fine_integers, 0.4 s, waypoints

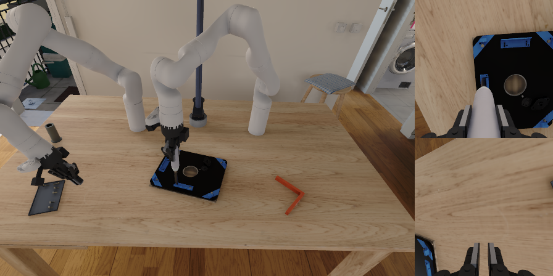R 527 -434 110, -1 43 -90, -19 -89 -42, 10. L 473 -73 205, 0 0 -100, -95 32 0, 30. Camera 1072 28 783, -77 2 -64, 0 100 4
52738,-43448,10969,-26851,2608,729,999,47282,-7263,20549,18298,-25484,20,2957

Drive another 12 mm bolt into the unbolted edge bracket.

54000,-47654,9889,-26932,8613,1847,1000,47276,-7269,20628,18295,-25486,22,22
